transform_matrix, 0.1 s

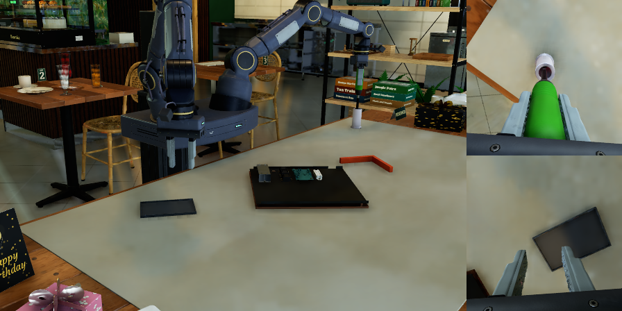R 423 -439 152, 0 0 -100, -87 -50 0, 40. L 281 747 206, 1 -1 -100, 57 -82 1, 31. Base. Camera 1308 -1236 546, -63 71 -30, 75 67 1
right matrix: 0.498 -0.867 -0.002 0.423 -0.867 -0.498 0.000 -0.439 -0.001 0.002 -1.000 0.152; gripper: 0.040
left matrix: 0.819 0.574 0.012 0.281 0.574 -0.819 -0.008 0.747 0.006 0.013 -1.000 0.206; gripper: 0.031
base: 0.000 0.000 0.000

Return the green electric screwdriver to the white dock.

right matrix: 0.498 -0.867 -0.002 0.423 -0.867 -0.498 0.001 -0.438 -0.002 0.002 -1.000 0.152
left matrix: 0.819 0.574 0.013 0.281 0.574 -0.819 -0.006 0.747 0.007 0.013 -1.000 0.179; gripper: 0.000
